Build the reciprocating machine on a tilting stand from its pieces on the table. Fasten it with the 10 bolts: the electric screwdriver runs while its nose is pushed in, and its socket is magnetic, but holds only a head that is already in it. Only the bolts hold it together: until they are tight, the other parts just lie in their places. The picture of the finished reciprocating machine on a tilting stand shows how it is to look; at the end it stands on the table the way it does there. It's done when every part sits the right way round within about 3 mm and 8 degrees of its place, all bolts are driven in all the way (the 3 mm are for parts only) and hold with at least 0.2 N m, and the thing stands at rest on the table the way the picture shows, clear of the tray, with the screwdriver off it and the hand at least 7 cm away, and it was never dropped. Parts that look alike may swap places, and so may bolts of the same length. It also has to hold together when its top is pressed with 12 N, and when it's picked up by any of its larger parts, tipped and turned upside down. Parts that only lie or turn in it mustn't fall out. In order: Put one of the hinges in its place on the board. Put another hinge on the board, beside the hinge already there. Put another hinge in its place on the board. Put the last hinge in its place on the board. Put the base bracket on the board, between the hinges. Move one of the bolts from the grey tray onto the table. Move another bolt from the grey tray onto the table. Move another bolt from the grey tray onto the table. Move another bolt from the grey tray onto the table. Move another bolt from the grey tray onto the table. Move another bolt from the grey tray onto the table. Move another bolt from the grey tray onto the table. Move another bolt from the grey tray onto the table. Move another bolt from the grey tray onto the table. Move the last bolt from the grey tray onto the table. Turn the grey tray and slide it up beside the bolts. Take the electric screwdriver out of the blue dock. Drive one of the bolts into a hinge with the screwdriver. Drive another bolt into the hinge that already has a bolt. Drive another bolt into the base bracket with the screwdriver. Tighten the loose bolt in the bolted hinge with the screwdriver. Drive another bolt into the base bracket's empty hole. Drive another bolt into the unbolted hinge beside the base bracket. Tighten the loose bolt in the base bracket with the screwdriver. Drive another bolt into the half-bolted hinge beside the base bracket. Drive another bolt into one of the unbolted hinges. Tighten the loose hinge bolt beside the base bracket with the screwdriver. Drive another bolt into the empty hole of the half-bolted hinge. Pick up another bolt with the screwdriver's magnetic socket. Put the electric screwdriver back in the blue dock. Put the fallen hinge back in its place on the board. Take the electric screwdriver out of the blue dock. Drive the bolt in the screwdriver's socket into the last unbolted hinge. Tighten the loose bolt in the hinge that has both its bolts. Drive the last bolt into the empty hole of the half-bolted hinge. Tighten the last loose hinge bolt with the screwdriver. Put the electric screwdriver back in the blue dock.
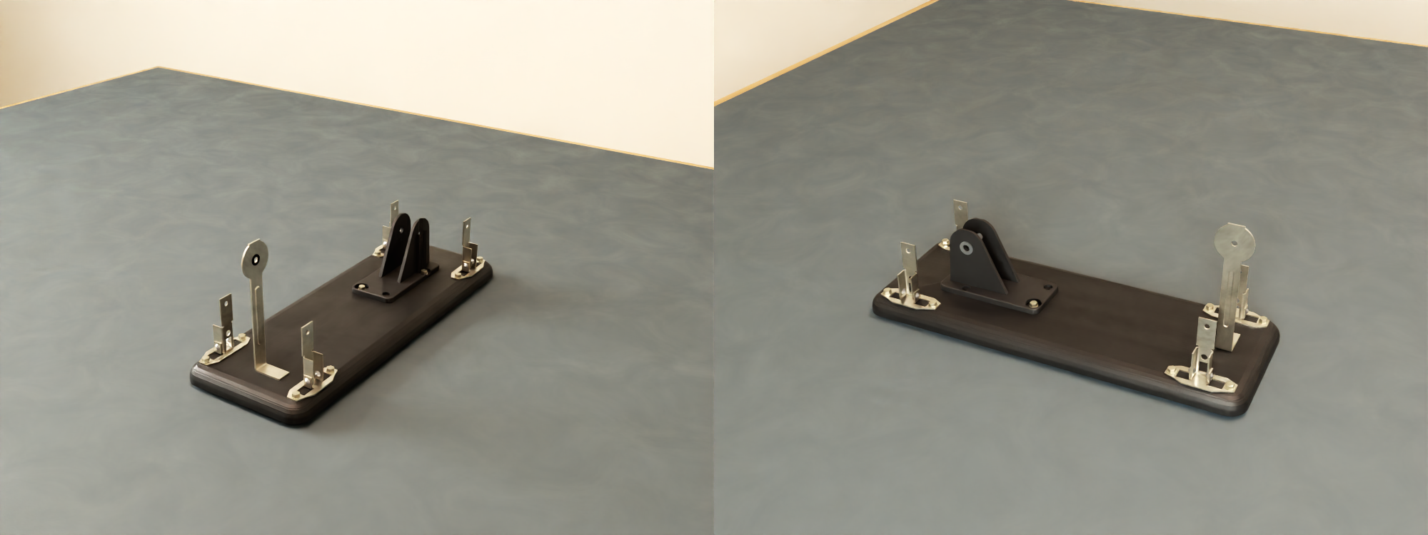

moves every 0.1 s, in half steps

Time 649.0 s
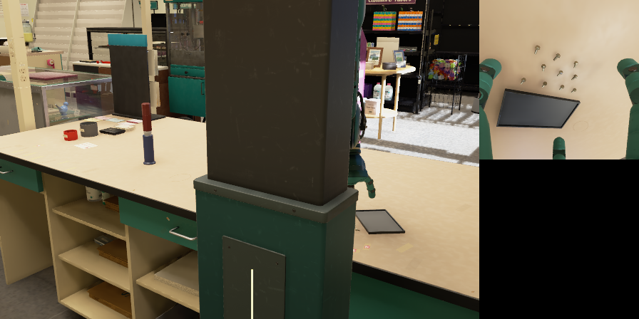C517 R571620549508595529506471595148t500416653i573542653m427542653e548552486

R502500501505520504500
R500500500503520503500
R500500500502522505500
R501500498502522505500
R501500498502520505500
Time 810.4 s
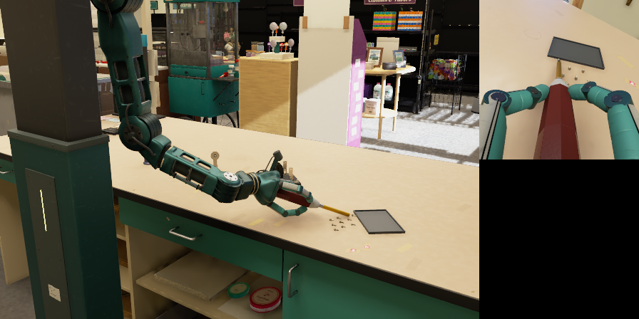C517 R545622560591541507495528404024t500478651i518511651m484509651e436570553

R512498502t498526486i486477488m521478482
R510498501t498526486i486477488m521478481
R506498500t498526486i486477488m521478481
R504498499t498526486i486477488m521478481
R504498499t498526486i486477488m521478482
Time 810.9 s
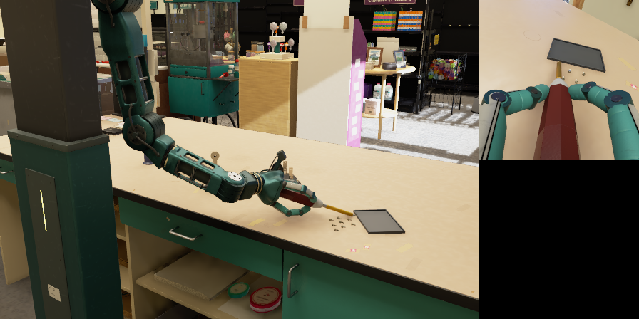C517 R547622560591541507495528404024t500478651i518511651m484509651e438569552

Rt498526486i486477488m521478482
R504500501t498526486i486477488m521478482
Rt498526486i486477488m521478482
R502498501t498526486i486477488m521478482
R496498499t498526486i486477489m521478482
R494500498494496500500t498526486i486477489m521478482
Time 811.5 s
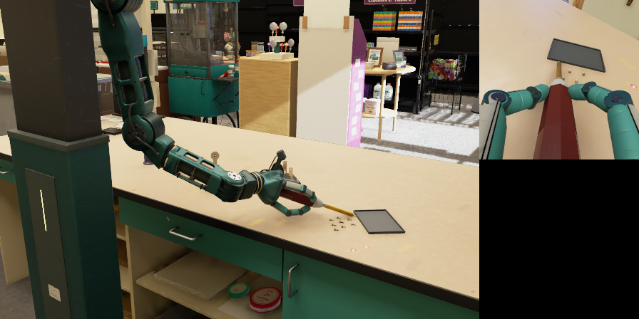C517 R547622560591541507495528404024t500478651i518511651m484509651e438569552

R494500498482492498500t498526486i486477488m521478482
R496498499473488497500t498526486i486477488m521478482
R496498499471488498500t498526486i486477488m521478482
R500498500477490498500t498526486i486477488m521478482
R504500501487496500500t498526486i486477488m521478482
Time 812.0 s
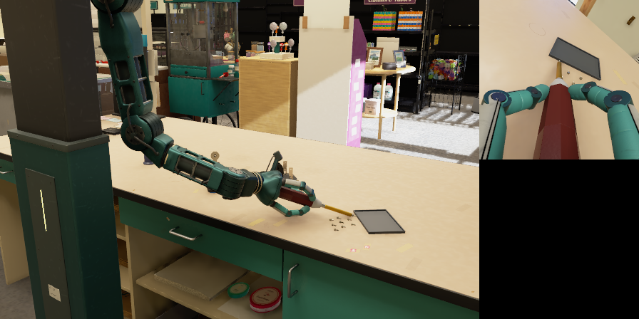C517 R546622560591540507504508400024t500478651i518511651m484509651e437570553

R508498501t498526486i486477488m521478482
R508498501t498526486i486477488m521478482
Rt498526486i486477488m521478482
Rt498526486i486477489m521478482
Rt498526486i486477489m521478482
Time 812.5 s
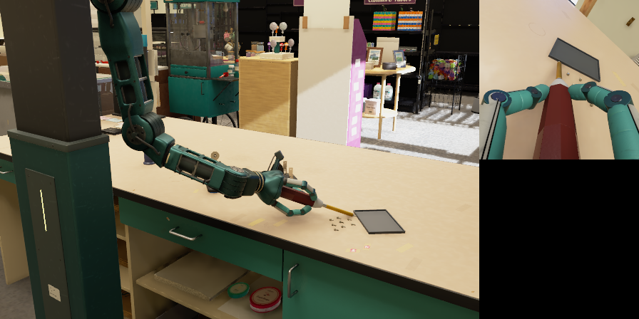C517 R547622560591540506504506400024t500478651i518511651m484509651e438569552

R503498499t498526486i486477489m521478482
R498496499504500499500t498526486i486477488m521478482
R490494499513504500500t498526486i486477488m521478482
R484494498518508502500t498526486i486477488m521478482
R481494500523508502500t498526486i486477488m521478482
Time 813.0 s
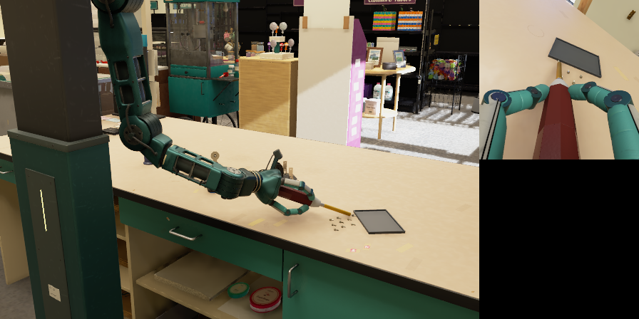C517 R545621560591541507501516401024t500478651i518511651m484509651e436570553

R485494499523508502500t498526486i486477489m521478482
R488498498520508503500t498526486i486477489m521478482
R494500498515508501500t498526486i486477488m521478482
R496500499t498526486i486477488m521478482
Rt498526486i486477488m521478482
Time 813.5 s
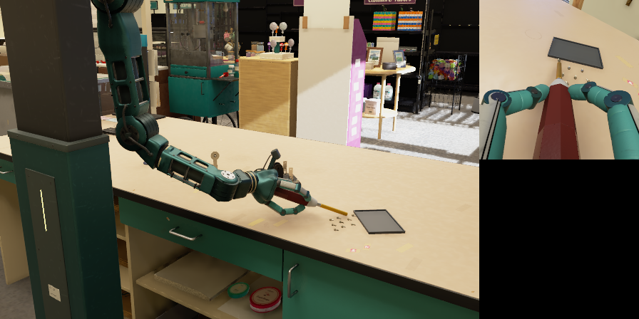C517 R543621559591541507495528404024t500478651i518511651m484509651e434570553

Rt498526486i486477488m521478482
Rt498526486i486477488m521478482
Rt498526486i486477488m521478482
Rt498526486i486477488m521478482
Rt498526486i486477488m521478482
Rt498526486i486477488m521478482
Rt498526486i486477488m521478482
Rt498526486i486477488m521478482
Rt498526486i486477488m521478482
Rt498526486i486477488m521478482
Rt498526486i486477489m521478482
Rt498526486i486477489m521478482
Rt498526486i486477488m521478482
Rt498526486i486477488m521478482
Rt498526486i486477488m521478482
Rt498526486i486477489m521478482
Rt498526486i486477489m521478482
Rt498526486i486477488m521478482
Rt498526486i486477488m521478482
Rt498526486i486477488m521478482
Rt498526486i486477489m521478482
Rt498526486i486477489m521478482
Rt498526486i486477488m521478482
Rt498526486i486477488m521478482
Rt498526486i486477488m521478482
Rt498526486i486477489m521478482
Rt498526486i486477489m521478482
Rt498526486i486477489m521478482
Rt498526486i486477488m521478482
Rt498526486i486477488m521478482
Rt498526486i486477488m521478482
Rt498526486i486477489m521478482
R501498498504500501500t498526486i486477489m521478482
R498500493514500503500t498526486i486477488m521478482
R498500487524500504500t498526486i486477488m521478482
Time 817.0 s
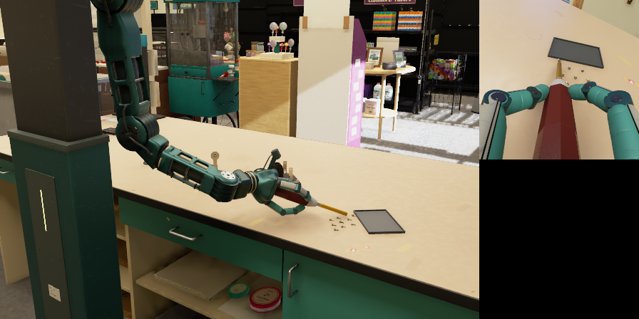C517 R543621559591541509495532406024t500478651i518511651m484509651e435570553

R497500484528500504500t498526486i486477488m521478482
R497500484530500504500t498526486i486477489m521478482
R497502484530500504500t498526486i486477489m521478482
R498502487526500505500t498526486i486477488m521478482
R500504494514500503500t498526486i486477488m521478482
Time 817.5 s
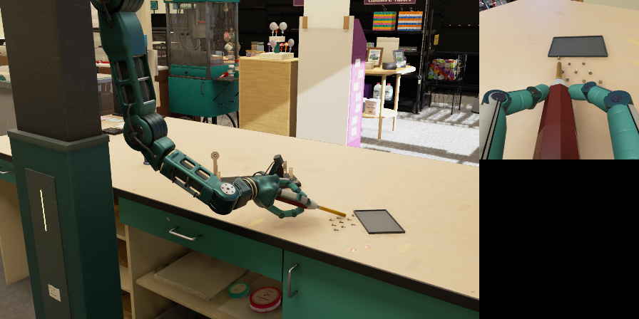C517 R542621555589541519493554416024t500478651i518511651m484509651e440569550

R503504499t498526486i486477488m521478482
R504502501t498526486i486477489m521478482
R506500502t498526486i486477489m521478482
R506500502t498526486i486477488m521478482
R504500501t498526486i486477488m521478482
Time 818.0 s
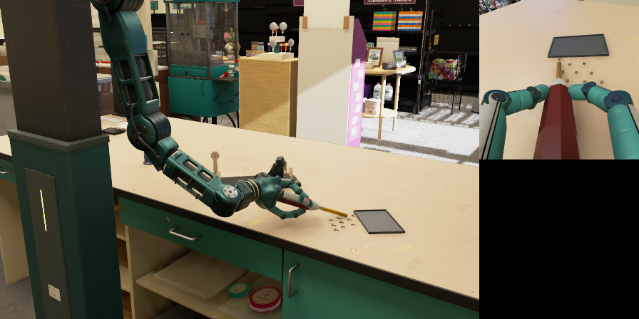C517 R544622555589541521493557418024t500478651i519511651m484509651e442569549

Rt498526486i486477488m521478482
Rt498526486i486477489m521478482
Rt498526486i486477489m521478482
Rt498526486i486477488m521478482
Rt498526486i486477488m521478482
Rt498526486i486477488m521478482
Rt498526486i486477489m521478482
Rt498526486i486477489m521478482
Rt498526486i486477488m521478482
Rt498526486i486477488m521478482
Rt498526486i486477488m521478482
Rt498526486i486477488m521478482
Rt498526486i486477488m521478482
Rt498526486i486477488m521478482
Rt498526486i486477488m521478482
Rt498526486i486477488m521478482
Rt498526486i486477489m521478482
Rt498526486i486477489m521478482
Rt498526486i486477488m521478482
Rt498526486i486477488m521478482
Rt498526486i486477488m521478482
Rt498526486i486477488m521478482
Rt498526486i486477488m521478482
Rt498526486i486477488m521478482
Rt498526486i486477488m521478482
Rt498526486i486477488m521478482
Rt498526486i486477488m521478482
Rt498526486i486477488m521478482
Rt498526486i486477488m521478482
Rt498526486i486477488m521478482
Rt498526486i486477489m521478482
Rt498526486i486477489m521478482
Rt498526486i486477488m521478482
Rt498526486i486477488m521478482
Rt498526486i486477488m521478482
Rt498526486i486477488m521478482
R504498499t498526486i486477488m521478482
R508498501t498526486i486477488m521478482
R510500501t498526486i486477489m521478482
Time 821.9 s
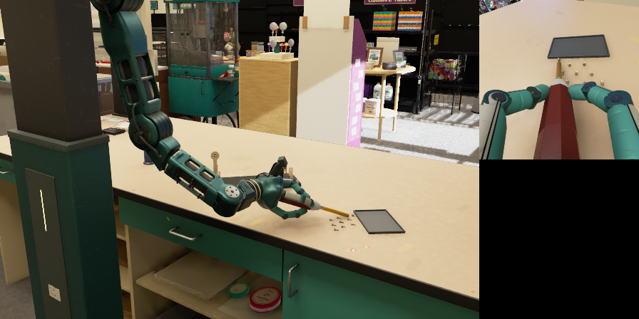C517 R545622555589541521493557418024t500478651i519511651m484509651e443568548

R512500502t498526486i486477489m521478482
R510498501t498526486i486477488m521478482
R508498501t498526486i486477488m521478482
R508500503t499526486i486477488m521478482
R508500503t499526486i486477488m521478482
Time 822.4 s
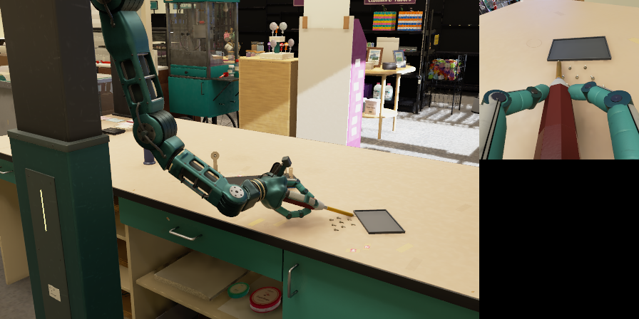C517 R547622556589541521493557418024t500478651i519511651m484509651e446568548

R506498500t499526486i486477488m521478482
R506498500t499526486i486477489m521478482
Rt499526486i486477489m521478482
Rt499526486i486477489m521478482
R503500499t499526486i486477489m521478482
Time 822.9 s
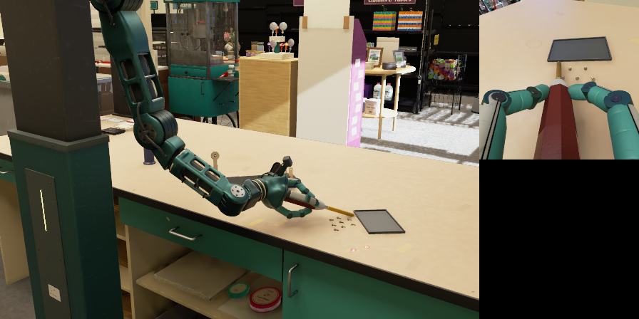C517 R548622556589541521493557418024t500478651i518511651m484509651e447567548

R500498500t499526486i486477489m521478482
R494494498t499526486i486477489m521478483
R488492498t499526486i486477488m521478482
R482494496t499526486i486477488m521478482
R482496496t499526486i486477488m521478482
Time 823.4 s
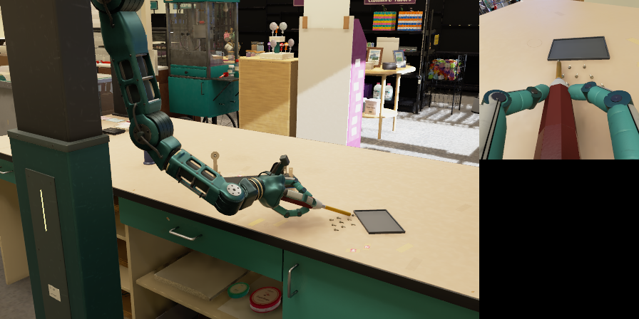C517 R546621555589541521493557418024t500478651i519511651m484509651e444568548

R486496497t499526486i486477488m521478482
R490498499t499526486i486477488m521478482
Rt499526486i486477488m521478482
Rt499526486i486477488m521478482
Rt499526485i486477488m521478482
Rt499526485i486477488m521478482
Rt499526486i486477488m521478482
Rt499526486i486477488m521478482
Rt499526486i486477488m521478482
Rt499526486i486477488m521478482
Rt499526486i486477488m521478482
Rt499526486i486477488m521478482
Rt499526486i486477488m521478482
Rt499526486i486477488m521478482
Rt499526486i486477488m521478482
Rt499526486i486477488m521478482
Rt499526486i486477488m521478482
Rt499526486i486477488m521478482
Rt499526486i486477488m521478482
Rt499526486i486477488m521478482
Rt499526486i486477488m521478482
Rt499526486i486477488m521478482
Rt499526486i486477488m521478482
Rt499526486i486477488m521478482
Rt499526486i486477488m521478482
Rt499526486i486477488m521478482
Rt499526486i486477488m521478482
Rt499526486i486477488m521478482
Rt499526486i486477488m521478482
Rt499526486i486477488m521478482
Rt499526486i486477488m521478482
Rt499526486i486477488m521478482
Rt499526486i486477488m521478482
Rt499526486i486477488m521478482
Rt499526486i486477488m521478482
Rt499526486i486477488m521478482
Rt499526486i486477488m521478482
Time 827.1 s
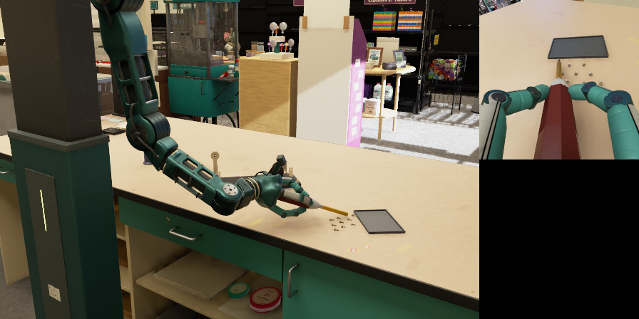C517 R544621555589541521493557418024t500478651i519511651m484509651e442569549

R504498495t499526486i486477488m521478482
R515496488499500502500t499526486i486477488m521478482
R521496488t499526486i486477488m521478482
R520498492499502502500t499526486i486477488m521478482
R515502499t499526486i486477488m521478482
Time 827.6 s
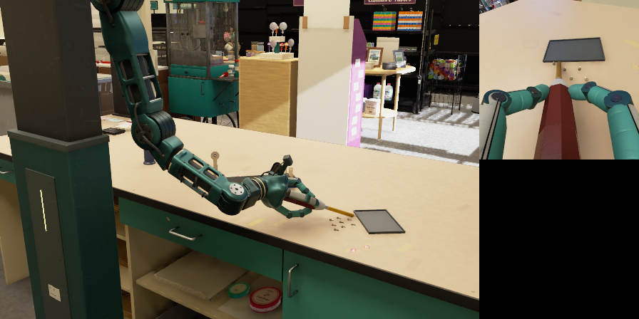C517 R548621553588542520492557418024t500478651i519511651m484509651e445568547

R514500503t499526486i486477488m521478482
R509500503t499526486i486477488m521478482
R502500505t499526486i486477488m521478482
R498500506t499526485i486477488m521478482
R497498508t499526486i486477488m521478482
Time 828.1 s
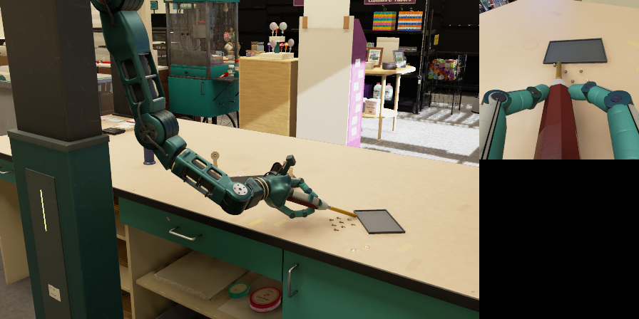C517 R549621554589542520492557418024t500478651i519511651m484509651e447567547

R497498508t499526486i486477488m521478482
R497498508t499526486i486477488m521478482
Rt499526486i486477488m521478482
Rt499526486i486477488m521478482
R499498497t499526486i486477488m521478482
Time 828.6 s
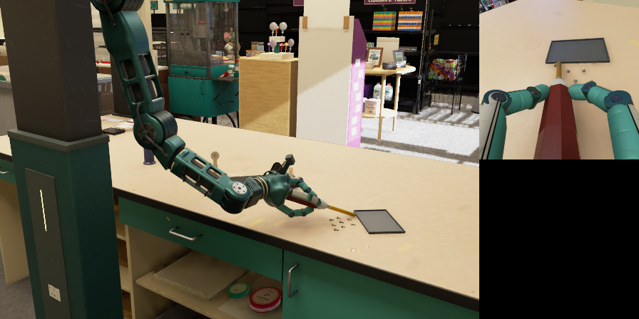C517 R549621555588542520491557418024t500478651i519511651m484509651e447568548

R499498496t499526485i486477488m521478482
R494496494t499526485i486477488m521478482
R486494493t499526486i486477488m521478482
R474496501t499526486i486477488m521478482
R468498512t499526486i486477488m521478482
